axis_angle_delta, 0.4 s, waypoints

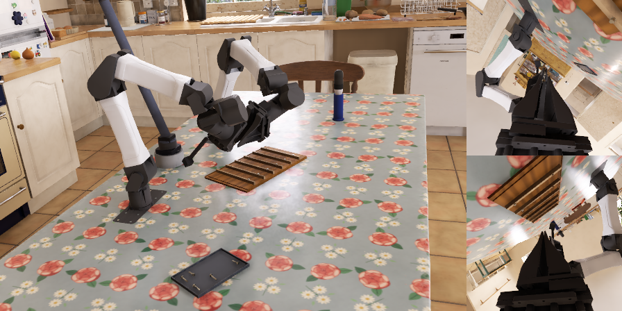R 286 -149 891, 10 84 -54, -83 37 42, 2. L 304 -116 899, -52 -81 -28, 82 -38 -43, 12. Camera 767 -1321 1389, -34 86 -38, 94 34 -7

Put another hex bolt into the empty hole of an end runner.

right position: 0.0 0.0 0.0; rotation: -0.11 0.22 -0.97 0.1; gripper: 0.0
left position: -0.1 -0.8 0.1; rotation: -0.62 -0.78 0.07 0.2
